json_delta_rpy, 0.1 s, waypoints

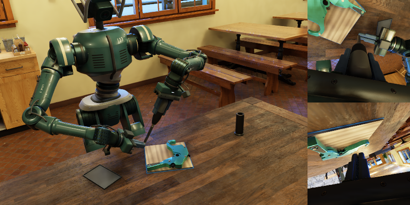R 420 -16 89, -8 83 -55, -98 4 20, 3. L 452 67 241, -19 -42 -89, 4 -91 42, 36. Base. Camera 1383 -444 740, -81 43 -39, 49 87 -7

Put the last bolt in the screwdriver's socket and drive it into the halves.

{"right": {"position": {"x": 1.1, "y": -0.1, "z": 1.2}, "rotation": {"roll": 0.3, "pitch": -0.1, "yaw": -0.1}, "grip": 0.00}, "left": {"position": {"x": -3.0, "y": -5.2, "z": -8.0}, "rotation": {"roll": -0.2, "pitch": 0.2, "yaw": 0.0}, "grip": 0.00}, "base": {"forward": 0.0, "left": 0.9, "turn_left": 0.0}}
